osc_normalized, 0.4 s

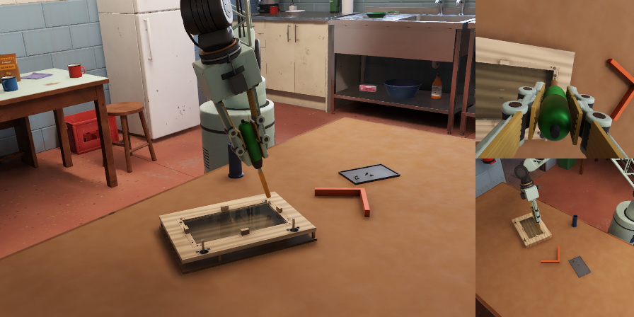R -194 -772 185, 28 8 -96, 96 6 28, 31. Base. Camera -535 -1809 574, 26 90 -35, 95 -30 -5

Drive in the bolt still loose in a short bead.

[-0.005, -0.010, -0.021, -0.001, -0.006, -0.008, 0.77, 0.000, 0.000, 0.000]
